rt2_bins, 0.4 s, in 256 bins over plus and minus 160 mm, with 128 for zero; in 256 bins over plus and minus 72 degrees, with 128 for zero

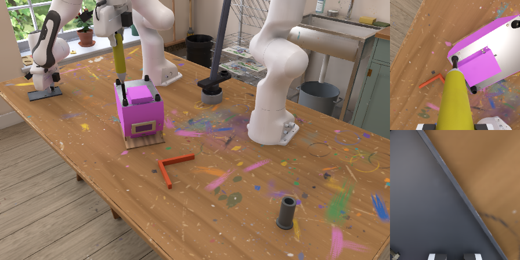R 518 -601 17, 0 0 -100, -73 -68 0, 14. L 504 65 413, 0 1 -100, -83 -56 -1, 34. Camera 1031 974 735, -58 -61 -54, -73 69 0

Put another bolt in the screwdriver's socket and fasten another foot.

0 124 133 128 128 128 128 219 128 127 123 128 128 128 255
